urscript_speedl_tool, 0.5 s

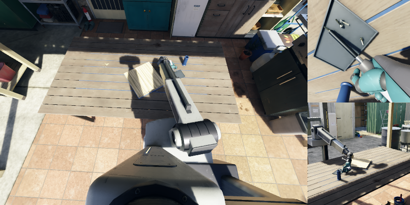R 241 842 735, 92 11 38, -17 98 14, 0, tips 35 66 102, 18 32 74, 5 29 74, -9 26 68, -20 27 68. Base. Camera 884, 0 93 36, 100 0 0

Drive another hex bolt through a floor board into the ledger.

speedl(in_tool([-0.002, -0.001, -0.007, 0.02, -0.05, 0.00]), a=5)
rq_move(255)
set_thumb([0.000, 0.000, 0.000])
set_index([0.000, 0.000, 0.000])
set_middle([0.000, 0.000, 0.000])
set_ring([0.000, 0.000, 0.000])
set_little([0.000, 0.000, 0.000])
set_base([0.000, 0.000, 0.000])
